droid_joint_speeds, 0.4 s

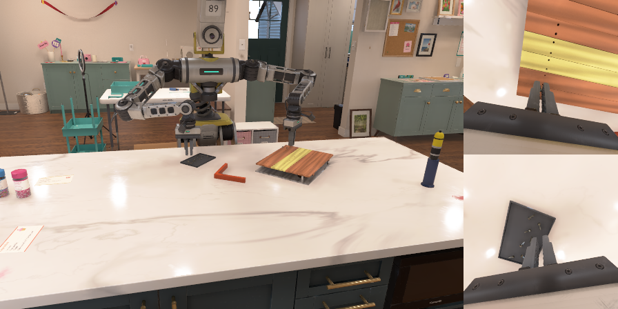R joints 46 43 -67 120 -121 97 80, 339 -145 42, 0 1 -100, -19 -98 -1, 9. L joints 66 74 -82 113 -102 79 -98, 373 341 72, 0 0 -100, 69 -73 0, 6. Torso joints 385. Base. Camera 1789 -300 559, -91 22 -34, 23 97 2

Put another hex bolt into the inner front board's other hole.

[-0.04, 0.01, -0.02, -0.04, -0.05, -0.06, -0.02, 0.91, 0.00, 0.00, 0.00, 0.00, 0.00, 0.00, 0.00, 1.00, 0.000, 0.000, 0.000, 0.000]
